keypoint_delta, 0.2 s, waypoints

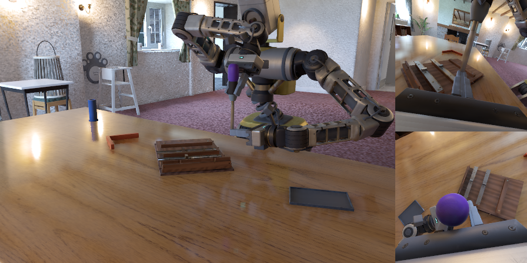R 111 153 1063, -40 85 -35, -66 0 75, 29. L 119 286 1058, -79 8 60, 60 0 80, 0. Base. Camera 1151, 0 26 97, 100 0 0

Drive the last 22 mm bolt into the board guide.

R500500500481499522519499478 L500500500
